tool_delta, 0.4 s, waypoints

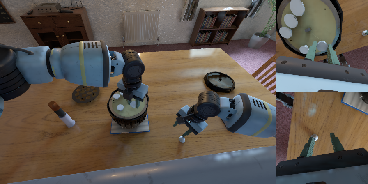R 202 542 235, -22 98 -3, -59 -11 80, 48. L -20 430 306, 0 100 -1, 87 -1 -49, 31. Base. Camera 629, 0 75 66, 100 0 0

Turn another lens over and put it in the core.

R480469521513478500500 L501500507500500500470 B500500500
